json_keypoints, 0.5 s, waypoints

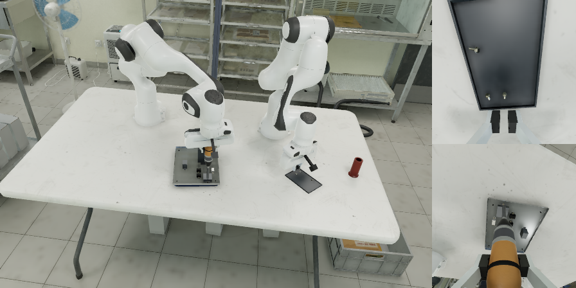R 544 56 211, -16 -7 -98, 34 -94 1, 35. L 393 458 41, -1 0 -100, 63 -78 0, 10. Camera 1648 196 1075, -80 -8 -60, -13 99 4
{"right": {"points": [563.4, 63.9, 328.8, 534.6, 81.6, 210.5, 553.1, 30.1, 210.9]}, "left": {"points": [393.7, 457.5, 161.1, 402.5, 445.9, 41.0, 383.6, 469.3, 41.1]}}

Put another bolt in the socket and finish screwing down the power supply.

{"right": {"points": [563.4, 63.9, 330.0, 540.5, 65.4, 211.8, 547.2, 46.5, 211.9]}, "left": {"points": [392.6, 455.6, 135.6, 401.8, 444.3, 15.6, 382.2, 467.0, 15.7]}}
